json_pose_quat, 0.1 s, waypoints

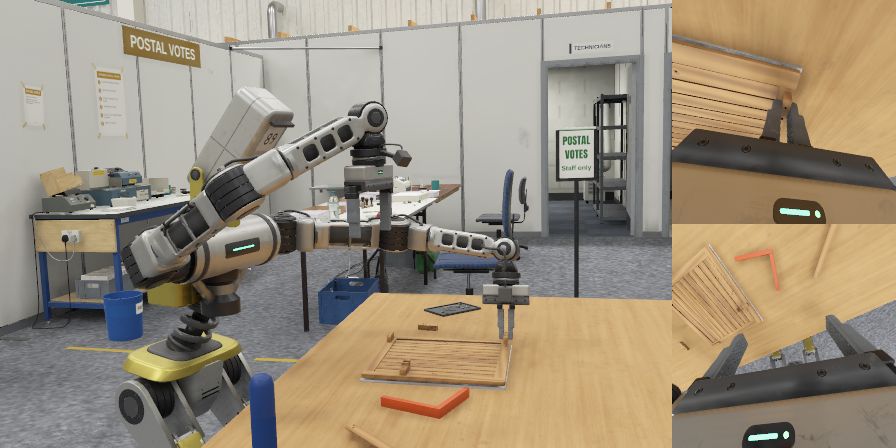R 463 -37 362, 0 0 -100, 0 -100 0, 110. L 568 429 44, 7 -24 -97, 96 28 0, 10. Base. Camera 1131 -1208 529, -53 84 -12, 85 53 -4
{"right": {"position": [0.463, -0.037, 0.362], "rotation": [0.002, 1.000, 0.001, -0.001], "gripper": 0.110}, "left": {"position": [0.568, 0.429, 0.044], "rotation": [0.101, 0.597, 0.792, -0.076], "gripper": 0.010}, "base": [0.000, 0.000, 0.000]}

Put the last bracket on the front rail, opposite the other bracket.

{"right": {"rotation": [0.001, 1.000, -0.002, -0.001]}, "left": {"position": [0.568, 0.429, 0.043], "gripper": 0.000}}
